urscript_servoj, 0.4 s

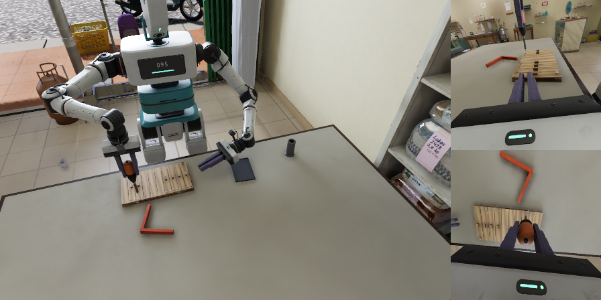R joints 90 38 -88 87 -90 92 -131, 519 -205 935, 0 1 -100, -1 -100 -1, 37. L joints 11 39 -29 88 -61 54 -90, 454 89 822, 23 -94 -24, -97 -24 1, 9. Torso joints 360. Base. Camera 1398 -36 1761, -73 18 -66, 26 97 -2
servoj([1.5635, 0.6682, -1.5317, 1.5154, -1.5760, 1.6013, -2.2828]) # right
rq_move(180) # right
servoj([0.1942, 0.6731, -0.4999, 1.5383, -1.0711, 0.9504, -1.5786]) # left
rq_move(237) # left
set_torso([0.360])
set_base([0.000, 0.000, 0.0000])

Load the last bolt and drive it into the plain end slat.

servoj([1.5457, 0.7269, -1.5358, 1.4878, -1.5913, 1.5877, -2.4118]) # right
rq_move(200) # right
rq_move(236) # left
